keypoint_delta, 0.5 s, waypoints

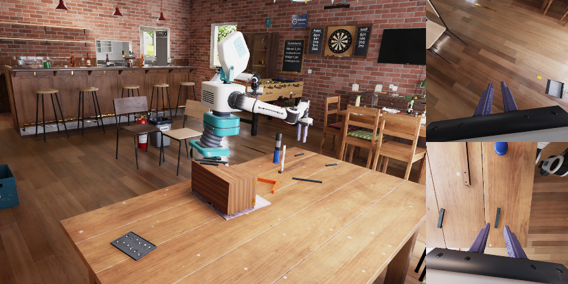R 649 577 1998, 5 100 4, -54 -1 84, 40. L 371 428 2518, 8 91 42, 98 0 -19, 22. Base. Camera 1457, 1 30 96, 100 -4 0

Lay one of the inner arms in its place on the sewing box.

R508598509488500490488501490 L500500500
